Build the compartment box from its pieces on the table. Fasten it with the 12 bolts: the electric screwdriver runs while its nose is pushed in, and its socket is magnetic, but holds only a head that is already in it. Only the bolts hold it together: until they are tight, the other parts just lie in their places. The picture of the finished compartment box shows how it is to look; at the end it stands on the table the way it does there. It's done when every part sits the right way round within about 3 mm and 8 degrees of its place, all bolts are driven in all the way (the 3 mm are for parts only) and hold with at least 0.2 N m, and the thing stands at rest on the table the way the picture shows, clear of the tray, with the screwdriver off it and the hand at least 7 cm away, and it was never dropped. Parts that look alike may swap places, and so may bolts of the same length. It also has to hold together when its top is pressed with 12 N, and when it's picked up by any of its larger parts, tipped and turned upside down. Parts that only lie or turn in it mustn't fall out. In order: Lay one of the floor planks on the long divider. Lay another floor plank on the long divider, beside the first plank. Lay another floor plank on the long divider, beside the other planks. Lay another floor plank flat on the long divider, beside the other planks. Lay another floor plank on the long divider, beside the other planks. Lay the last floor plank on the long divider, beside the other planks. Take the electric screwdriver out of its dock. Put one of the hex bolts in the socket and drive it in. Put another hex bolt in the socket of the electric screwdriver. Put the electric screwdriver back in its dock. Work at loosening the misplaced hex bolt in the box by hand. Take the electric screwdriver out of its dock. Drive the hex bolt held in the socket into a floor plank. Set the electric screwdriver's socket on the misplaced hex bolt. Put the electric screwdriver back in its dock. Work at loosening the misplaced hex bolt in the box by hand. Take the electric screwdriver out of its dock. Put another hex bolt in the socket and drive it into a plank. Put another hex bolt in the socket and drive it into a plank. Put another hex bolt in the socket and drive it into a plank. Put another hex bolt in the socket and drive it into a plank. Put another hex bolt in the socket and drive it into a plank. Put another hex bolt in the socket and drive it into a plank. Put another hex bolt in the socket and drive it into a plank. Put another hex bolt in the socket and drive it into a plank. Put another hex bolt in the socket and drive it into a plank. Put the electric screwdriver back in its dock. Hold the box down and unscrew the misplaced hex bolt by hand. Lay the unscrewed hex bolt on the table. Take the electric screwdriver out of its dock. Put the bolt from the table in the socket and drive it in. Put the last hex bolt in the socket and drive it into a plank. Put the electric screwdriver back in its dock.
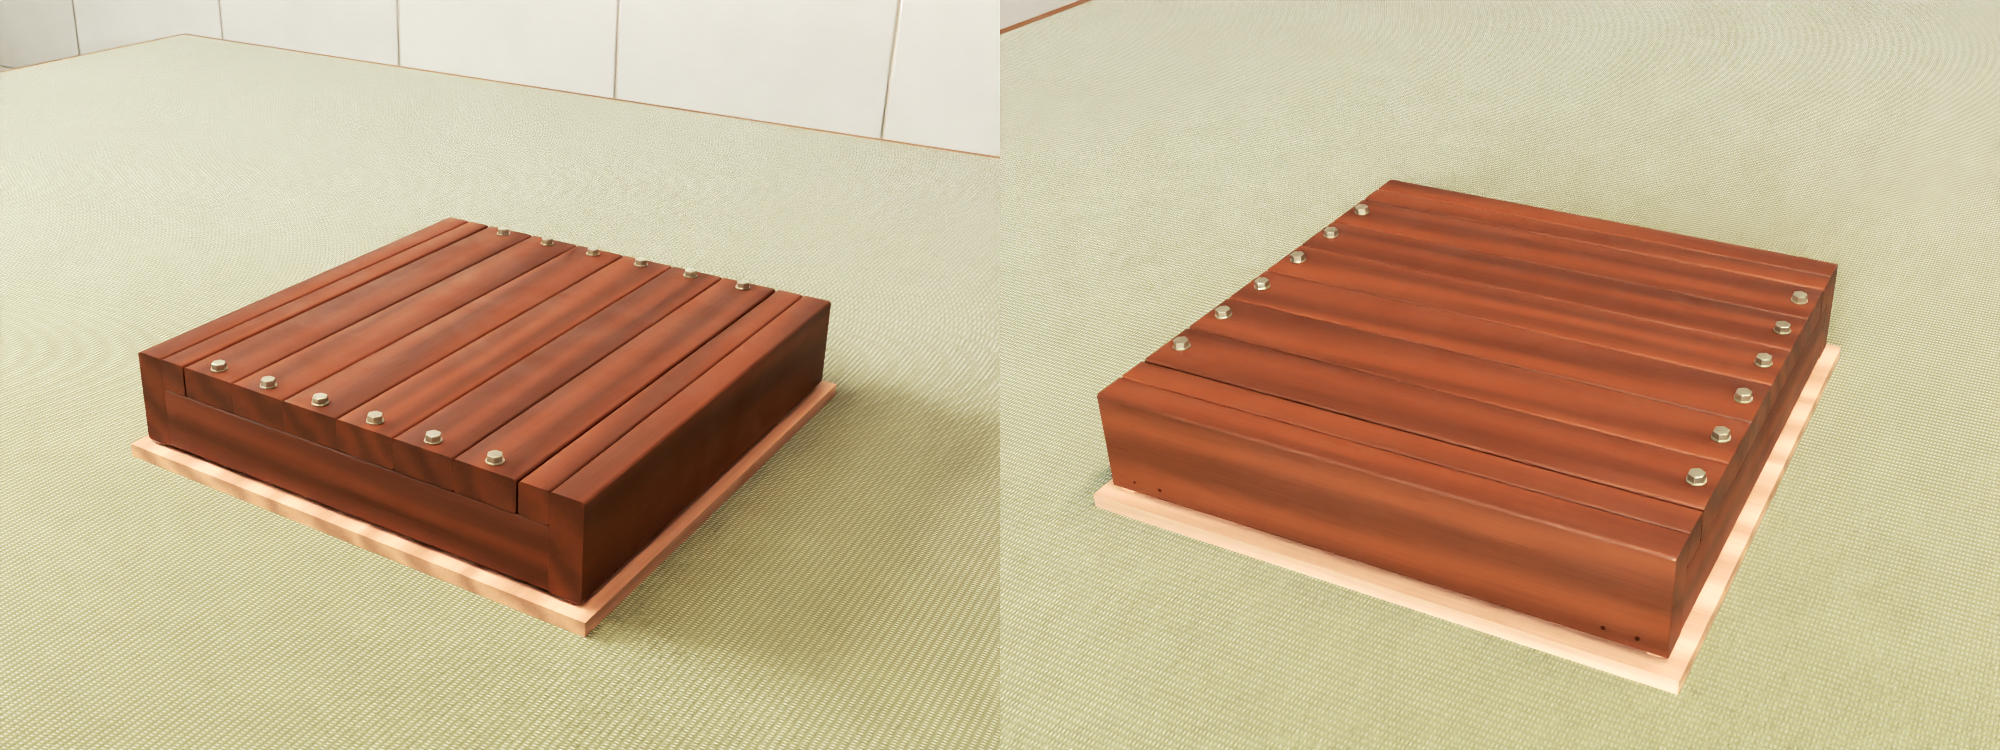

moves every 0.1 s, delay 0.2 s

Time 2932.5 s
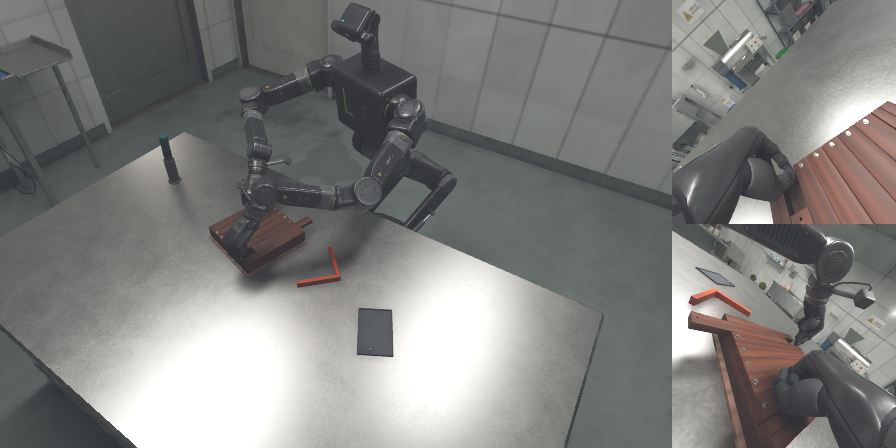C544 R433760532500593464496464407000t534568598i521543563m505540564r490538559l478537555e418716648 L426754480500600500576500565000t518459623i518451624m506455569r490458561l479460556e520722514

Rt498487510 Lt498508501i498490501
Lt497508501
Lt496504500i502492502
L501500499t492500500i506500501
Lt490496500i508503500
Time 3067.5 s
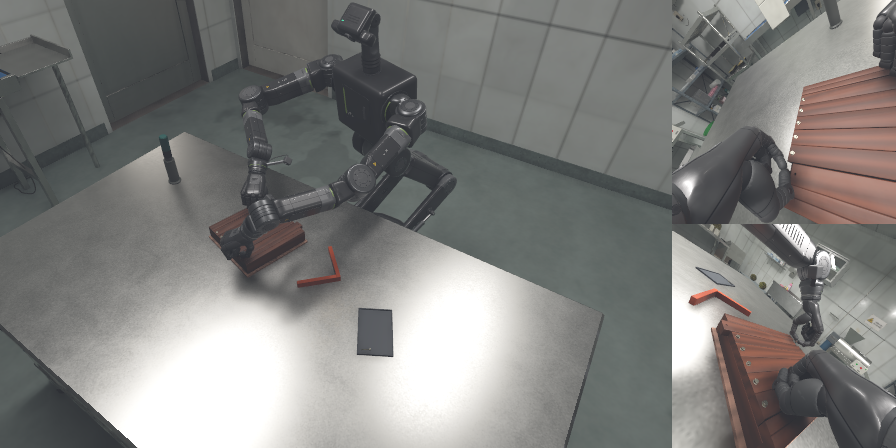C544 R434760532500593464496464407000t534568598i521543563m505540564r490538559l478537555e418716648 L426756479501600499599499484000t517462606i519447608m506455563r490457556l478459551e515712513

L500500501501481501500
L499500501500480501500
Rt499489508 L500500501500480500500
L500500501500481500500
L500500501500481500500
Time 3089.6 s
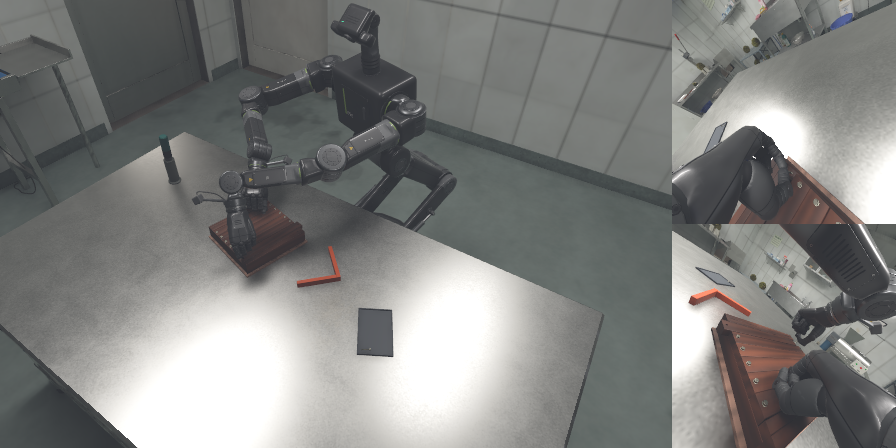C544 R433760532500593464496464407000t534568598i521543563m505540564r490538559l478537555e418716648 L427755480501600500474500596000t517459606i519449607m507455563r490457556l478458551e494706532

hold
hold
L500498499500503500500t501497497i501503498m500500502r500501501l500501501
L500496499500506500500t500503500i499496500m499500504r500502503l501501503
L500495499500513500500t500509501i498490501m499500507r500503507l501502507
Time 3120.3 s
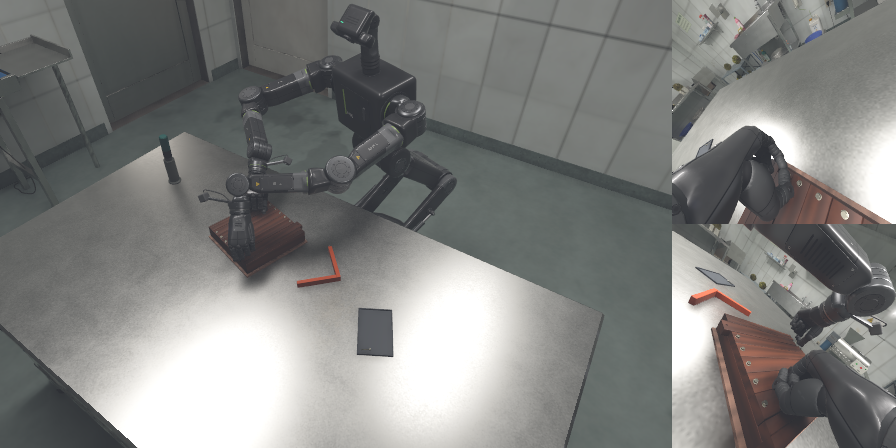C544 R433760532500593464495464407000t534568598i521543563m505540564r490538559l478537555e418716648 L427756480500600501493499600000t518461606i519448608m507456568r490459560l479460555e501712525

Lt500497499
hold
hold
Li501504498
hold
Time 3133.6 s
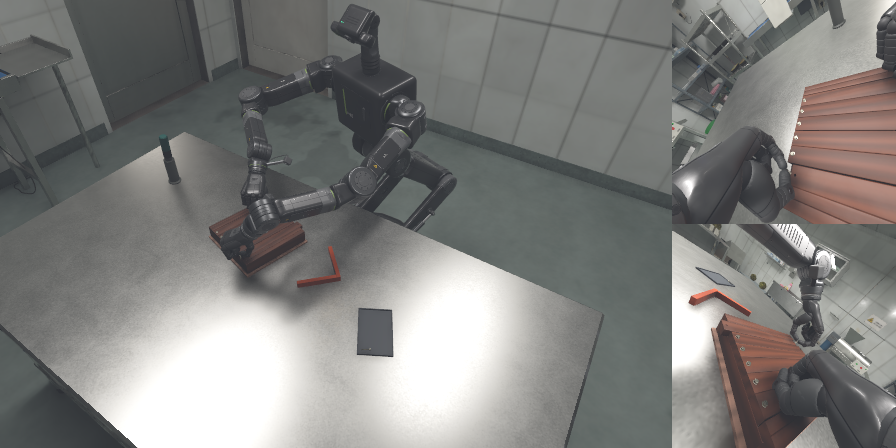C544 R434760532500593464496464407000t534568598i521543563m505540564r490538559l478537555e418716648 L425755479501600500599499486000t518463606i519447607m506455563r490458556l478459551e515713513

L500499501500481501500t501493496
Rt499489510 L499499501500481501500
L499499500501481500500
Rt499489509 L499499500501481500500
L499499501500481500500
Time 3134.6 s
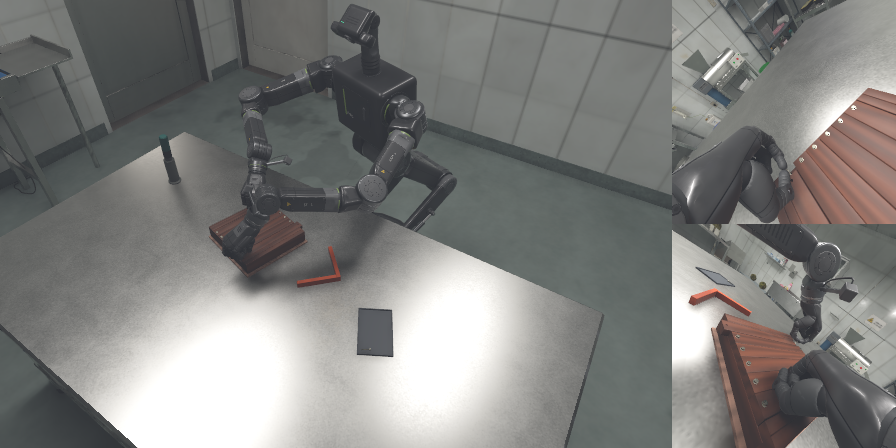C544 R433760532500593464496464407000t534568598i521543563m505540564r490538559l478537555e418716648 L426755479500600500586500551000t517463606i519447607m506455563r490457556l478458551e523718509

L499500501500481499500
L499499501500481500500
L499499500500481500500e490496505
L499499500500481499500
Rt498488509 L499499500500481499500
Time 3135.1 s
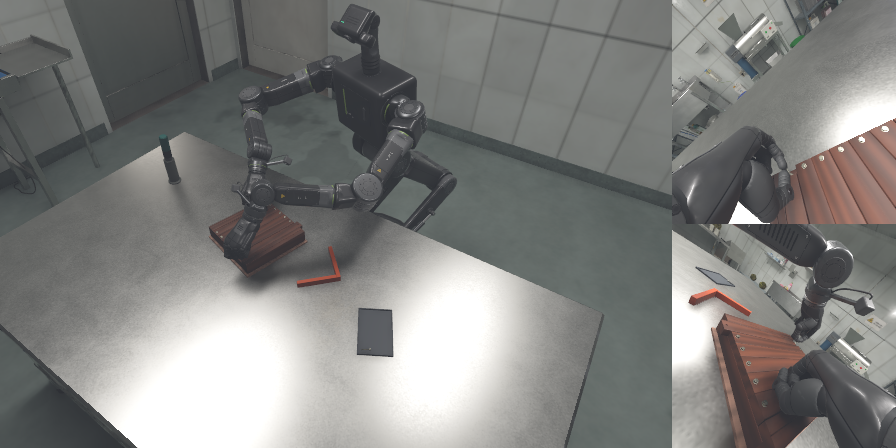C544 R433760532500593464495464407000t534568598i521543563m505540564r490538559l478537555e418716648 L427755479499600501564500577000t517463606i519447607m506455563r490457556l478458551e520718511

L499499501500481499500
L499499500500481500500
L499499500500481500500
L499500500500481499500i501505497
L499500500500480499500
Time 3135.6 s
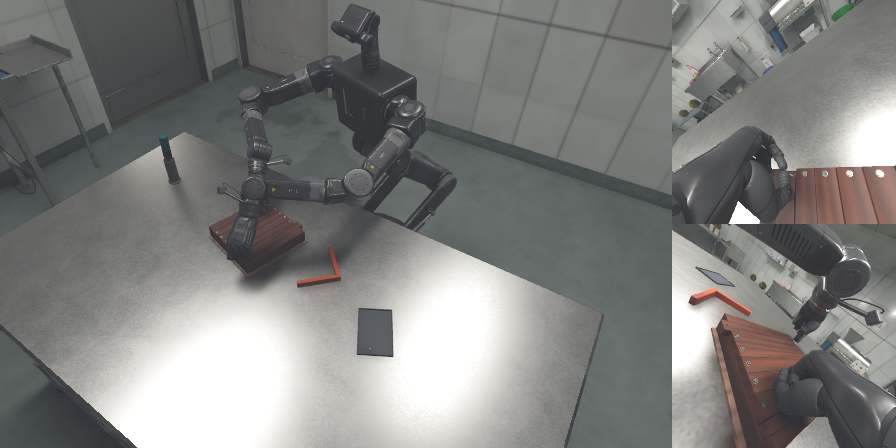C544 R433760532500593464495464407000t534568598i521543563m505540564r490538559l478537555e418716648 L427755479500600501538500593000t517463606i519447607m506455563r490457556l478458551e514717515

L499500501500481499500
L500499500500480500500
L501499500500481500500
L501500500500481499500
L501500500500481499500
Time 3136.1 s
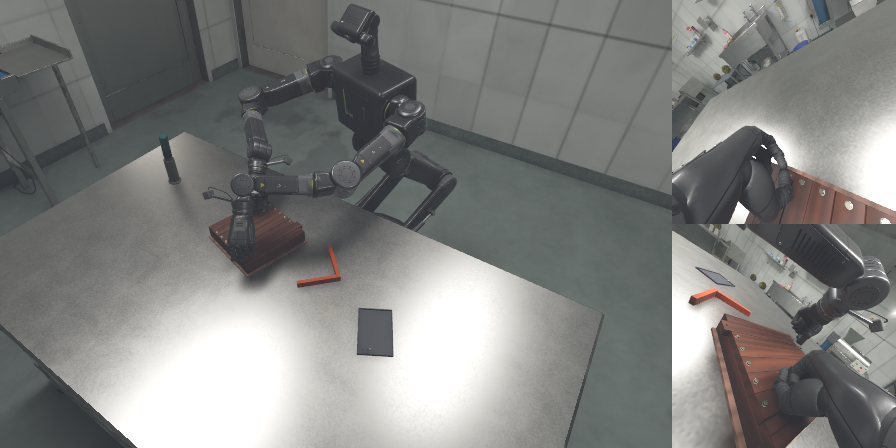C544 R433760532500593464495464407000t534568598i521543563m505540564r490538559l478537555e418716648 L427755479499600501501499600000t517463606i520447607m506455563r490457556l478458551e505714521

L500499500500484499500t502492496
Rt498488510 L500499500500491500500
hold
Lt502493496
hold
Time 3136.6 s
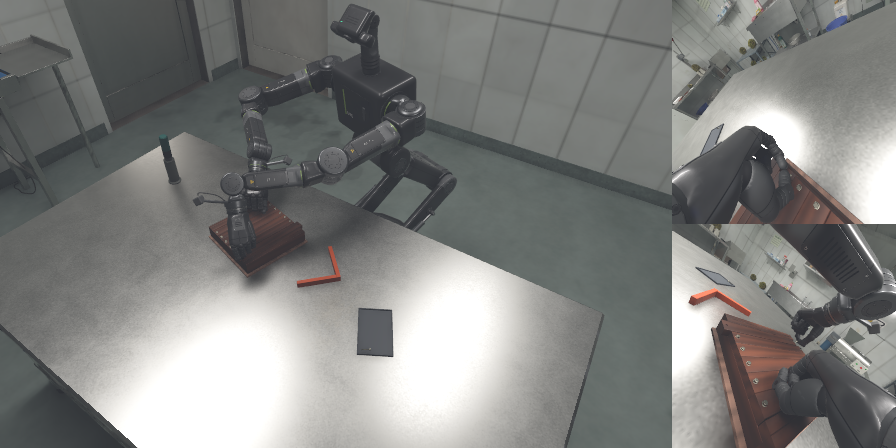C544 R433760532500593464496464407000t534568598i521543563m505540564r490538559l478537555e418716647 L427755479500600501476499597000t517463606i520447608m506455563r490457556l478458551e495708531

hold
L501499500
L501498500
hold
L501500499t500493497i500505498
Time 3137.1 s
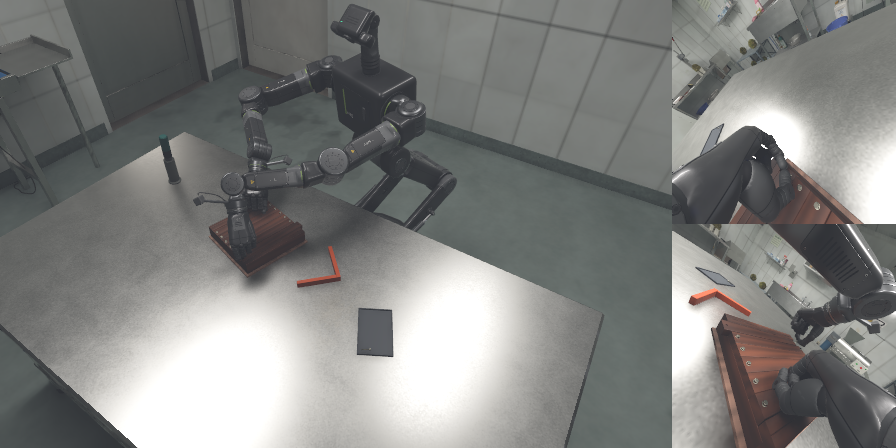C544 R433760532500593464495464407000t534568598i521543563m505540564r490538559l478537555e418716648 L427755479500600501476499597000t518463606i520447608m506455563r490457556l478458551e495708530

hold
hold
Lt500494497
Li501505497
Lt501494497
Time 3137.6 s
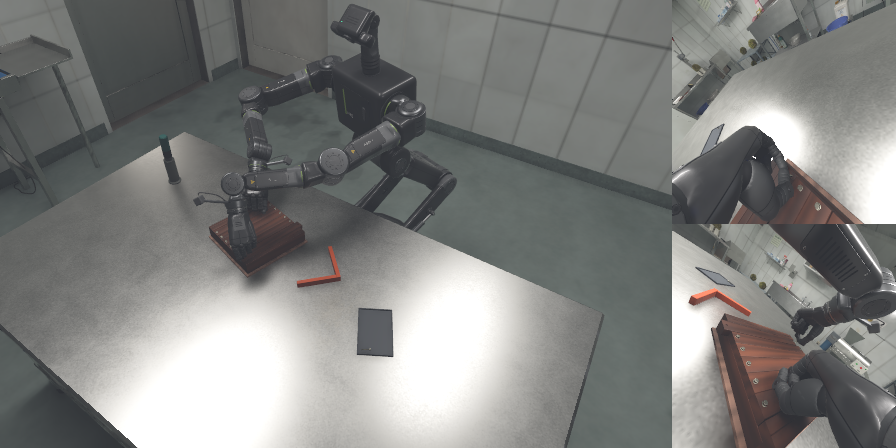C544 R433760532500593464495464407000t534568598i521543563m505540564r490538559l478537555e418716648 L427755479500600501476499597000t518460605i519450607m506455563r490457556l478458551e496708530

hold
L500499500
L500497500500502500500t500498499i500501499m500500502r500502502l500501501
L500494500500506500500t500504501i499493501m500501507r501504504l501502505
L501494500500513500500t500509502i499488501m500503508r500501506l501503506
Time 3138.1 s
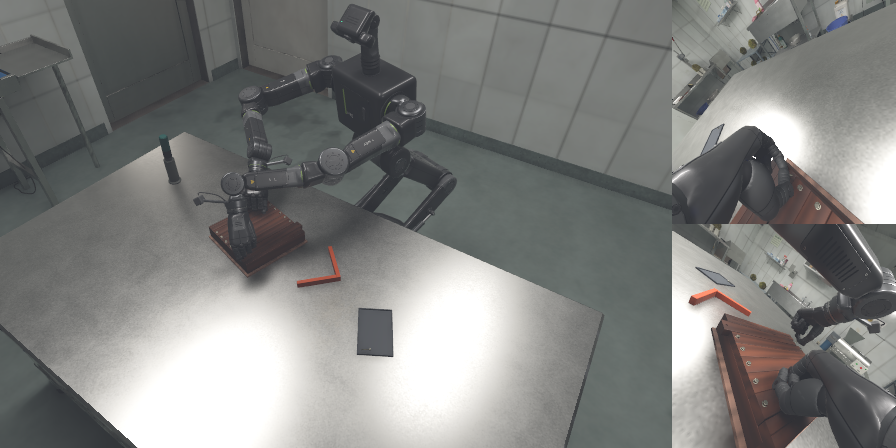C544 R433760532500593464495464407000t534568598i521543563m505540564r490538559l478537555e418716648 L427755479500600501476499597000t518460606i519449607m506455563r490457556l478459551e496708530

L501495500500521500500t500508501i499490501m500500508r500501505l501501506
L501498500500528500500l500500504
L500499500500533500500m500499503r500500502
L499500500500535500500r500500502
L499500499500535500500r500500502
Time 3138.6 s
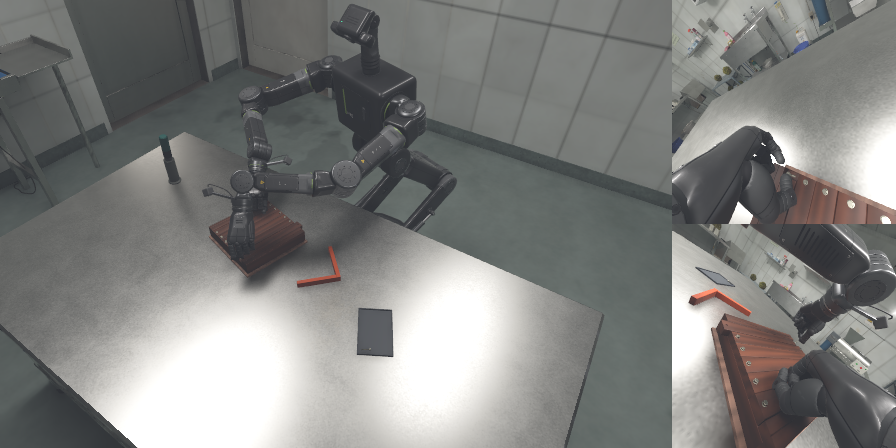C544 R433760532500593464495464407000t534568598i521543563m505540564r490538559l478537555e418716648 L427753479500600500510500599007t518468607i518437608m506456573r490460563l479461559e505713521

L499500500500535500500r500500502e526504482
L499499500500535501500
L500499500501535500500
L500499500501535500500
L500499499500535500500
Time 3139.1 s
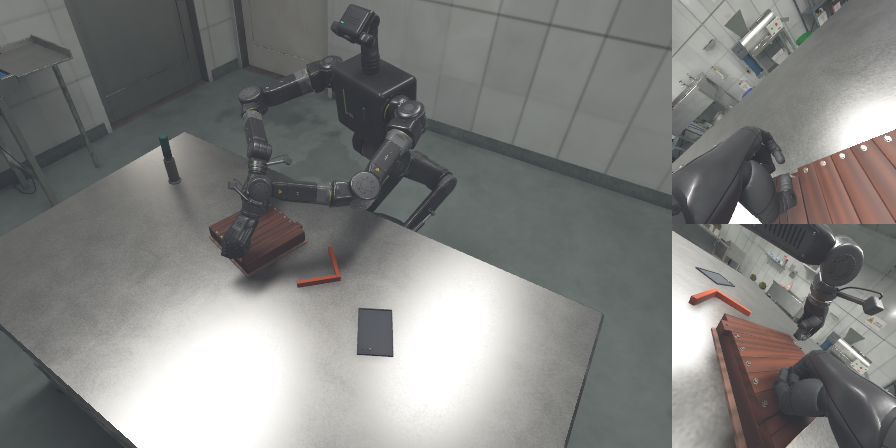C544 R433760532500593464495464407000t534568598i521543563m505540564r490538559l478537555e418716648 L426753479500600499562500578007t518469607i518437608m506457574r490460566l478461559e518717512

L499499499500535501500
L500499499500535501500
L500499500500535500500
L500499501500533500500
L500499501500529500500
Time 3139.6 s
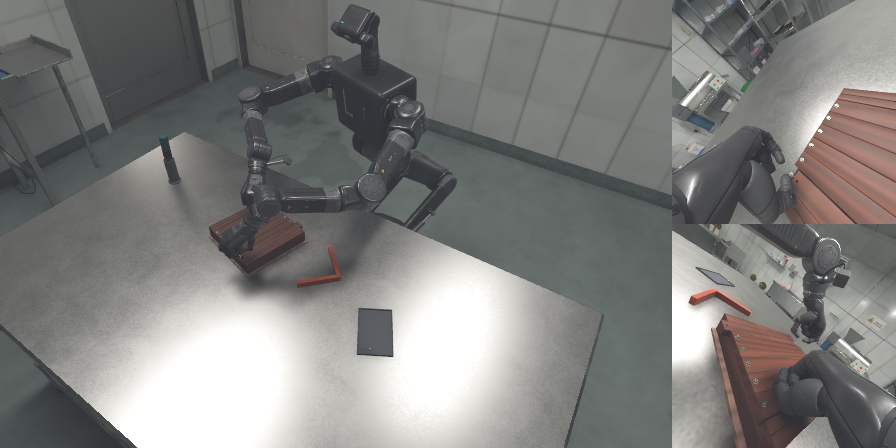C544 R433760532500593464496464407000t534568598i521543563m505540564r490538559l478537555e418716648 L426752479500600500598500521007t518469607i518437608m506457574r490460566l479461559e522717509

L500499500500522500500
L500499500500515500500
L500499500500508500500
hold
Rt498487510
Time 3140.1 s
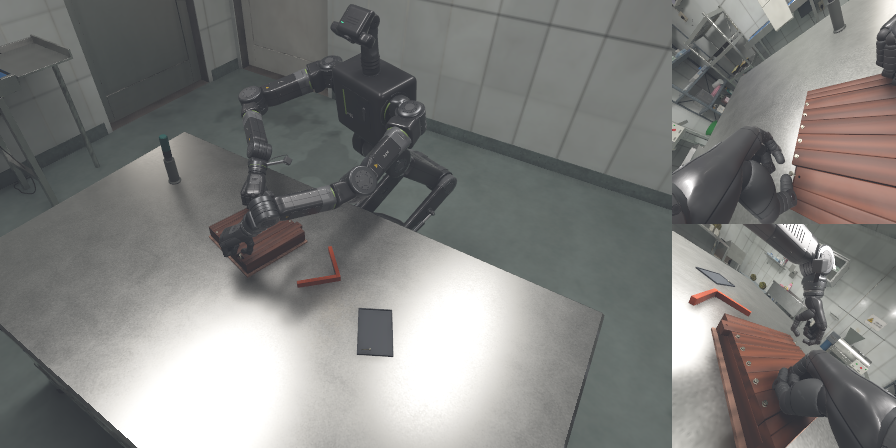C544 R433760532500593464496464407000t534568598i521543563m505540564r490538559l478537555e418716648 L425752479500600500598500481007t518469607i518437608m506457574r490460566l479461559e515712512

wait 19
Rt498488509
hold
hold
hold
hold
hold
hold
hold
hold
Rt498488510
hold
hold
hold
hold
Lt500499500i500501500
L500501500500504500500t500499499
L500503500500509500500t500496498i500503498m500500499r500500499l500500499
L499504501499511500500t501494497i501505497m500500497r500500497l501500497
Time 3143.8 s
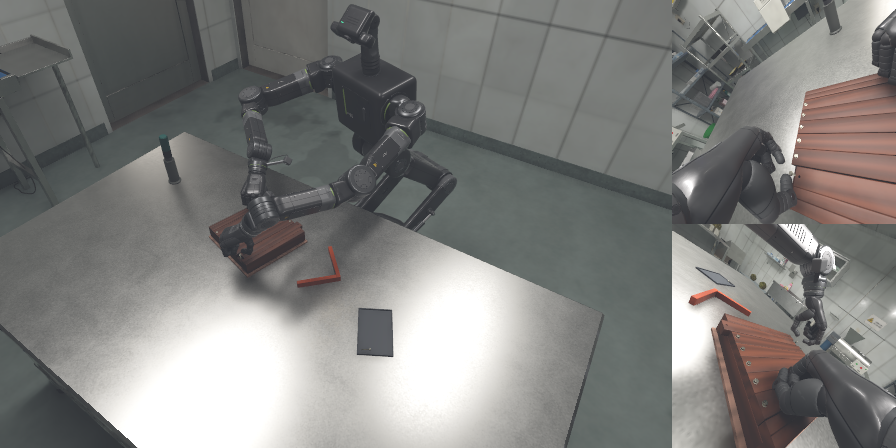C544 R433760532500593464496464407000t534568598i521543563m505540564r490538559l478537555e418716648 L425752479500600500598500480007t518469607i518437608m506457574r490460566l479461559e514711513

L499504501499510500500t501493497i501506497m500500497
L499503500500508500500m500500497r500500497l501499497e474473519
L501503501500506500500t500497500i500503500m500500497r500500497l501500498e472468523
L502500502t500498500i500502500m500500497l500500498
Li500502500m500500497r500500497l500500498
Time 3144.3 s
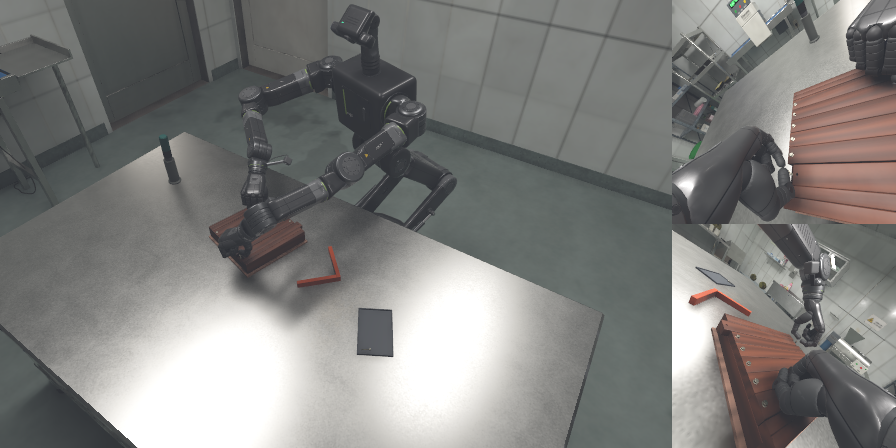C544 R433760532500593464496464407000t534568598i521543563m505540564r490538559l478537555e418716648 L425755479500600500593500463000t518461603i519444605m506457570r490460562l479460556e505704518

Lt499505503i499496503m500500506r500500505l500500504
Li499496503
L501500500500500500500
Ll500500502
Lr500500501
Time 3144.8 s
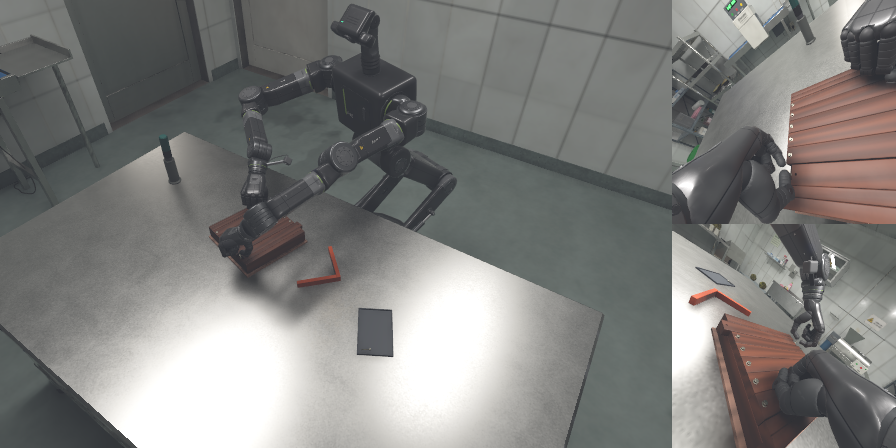C544 R433760532500593464495464407000t534568598i521543563m505540564r490538559l478537555e418716648 L425755480500600499592500462000t518464606i518442608m506457574r490460565l479461558e500697523

L500500500
L500502500e509514491
L500503500e514520487
hold
hold
hold
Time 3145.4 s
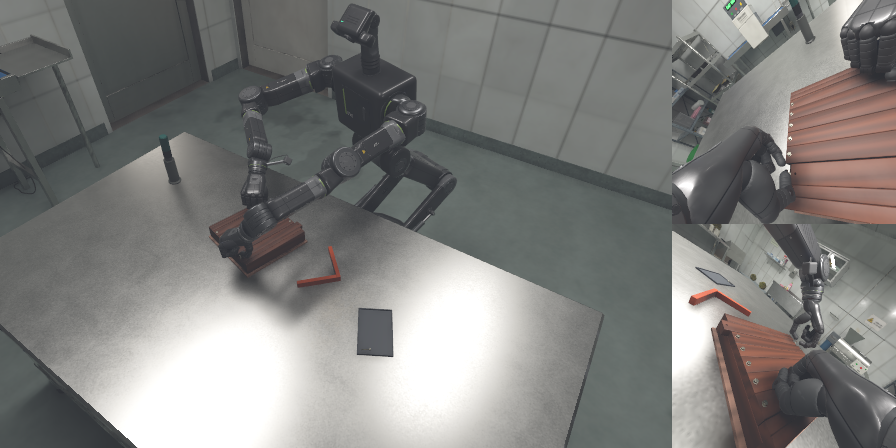C544 R433760532500593464496464407000t534568598i521543563m505540564r490538559l478537555e418716648 L425755480500600499592499462001t518465607i518441608m506457574r490460566l479461560e503702520

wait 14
Lt500495500i501505500
hold
Li501505500
L500500501t500501499i500501499
Lt500498498i500502498m500500499r500500499l500500499
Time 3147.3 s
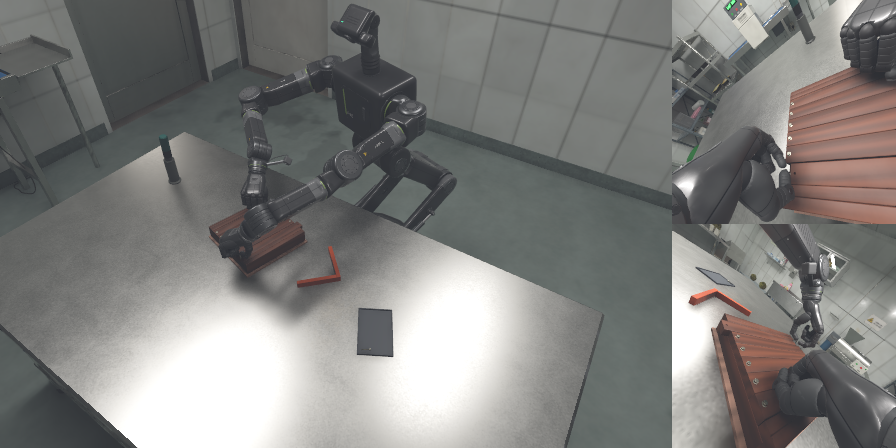C544 R433760532500593464496464407000t534568598i521543563m505540564r490538559l478537555e418716648 L425755480500600499592500462000t517462607i519445608m506457574r490460566l479461560e504702520

Lt501495497i501504497m500500497r500500497l500500497
Lt501494496i501505497
Lm500500497r500500497l501500497
Lt501493496i501506497m500500497r500500497
Lm500500497r500500497l501499498
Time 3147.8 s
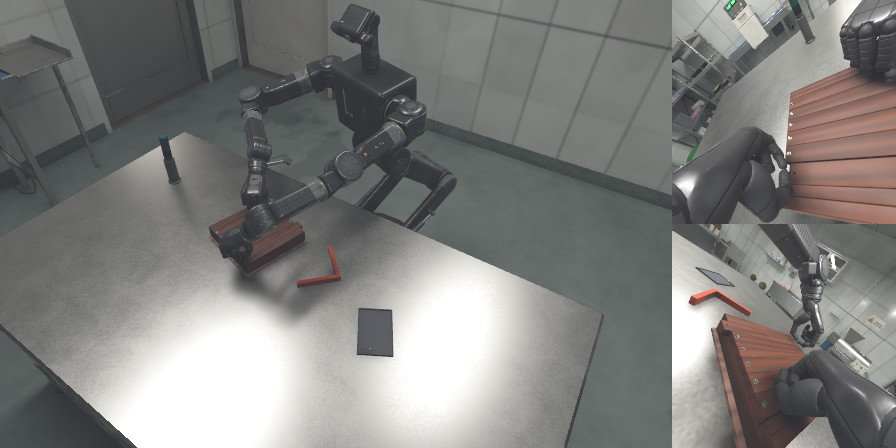C544 R433760532500593464496464407000t534568598i521543563m505540564r490538559l478537555e418716648 L425756480500600499592500462000t517462606i519446607m506457572r490460564l479461557e504703519

Lm500500497r500500497l500500498
Lm500500497r500500497l500500498
Lm500500497l500500498
L500500500m500500497r500499498l500499498
L499500499500495500500m500500497
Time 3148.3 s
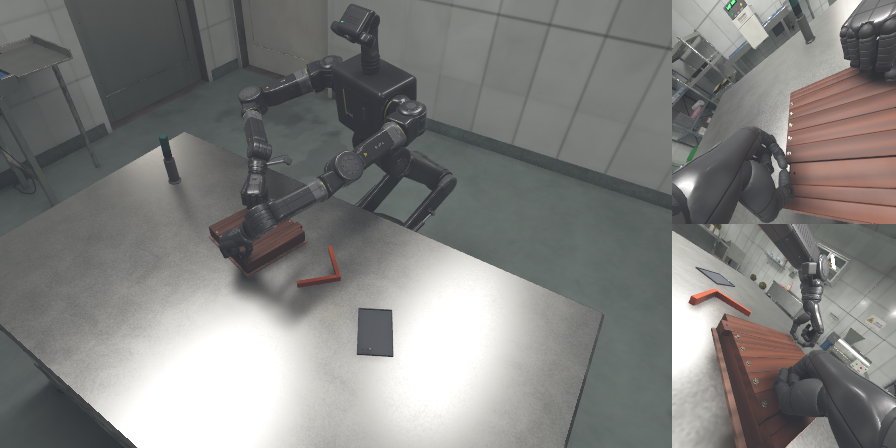C544 R433760532500593464496464407000t534568598i521543563m505540564r490538559l478537555e418716648 L425756480500600499592500462000t517462606i520447608m507457567r490460559l479460554e504703519

L499500499500489500500m500499498r500499498l500499499
L500500499500485500500r500499499l500499499
L500500500500483500500m500499499
L500500501500481500500r499499499
L500500501500481500500r499499499
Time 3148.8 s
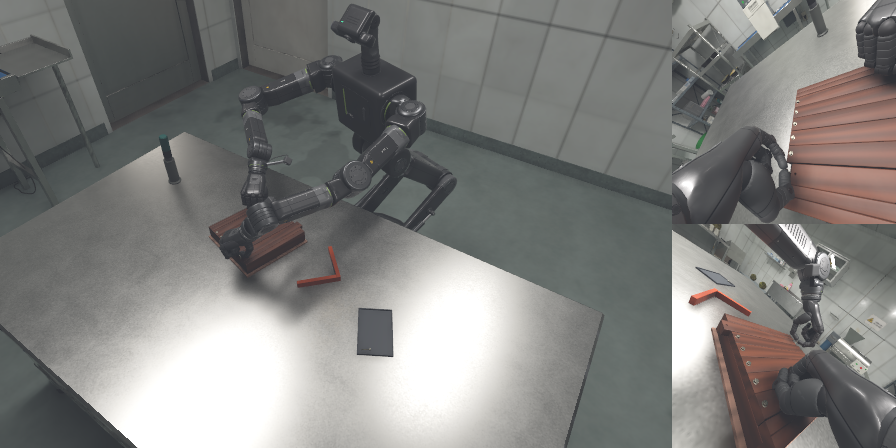C544 R434760532500593464495464407000t534568598i521543563m505540564r490538559l478537555e418716648 L425755479500600499597500474000t518462606i520447608m507456563r490459557l479459551e512710514

L500500501500481500500r499498499
L500500501500481500500
L500500501500480500500
L500500500500480500500t502493497
L500500500500481500500
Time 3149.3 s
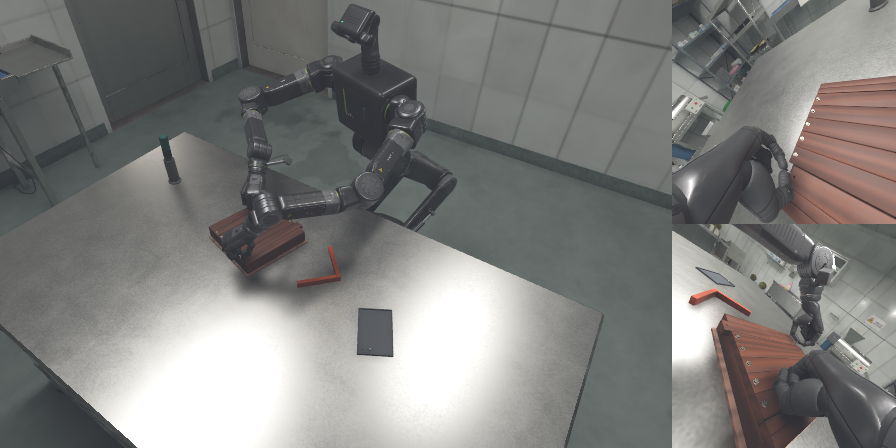C544 R433760532500593464496464407000t534568598i521543563m505540564r490538559l478537555e418716648 L426755479500600499600500504000t517462606i520447608m507455563r490457556l478459551e521716510

L500500500500481500500i500506496e504500498
L500500500500480500500
L500501500500480500500
Rt498488509 L499501501500481500500
L500501501500481500500
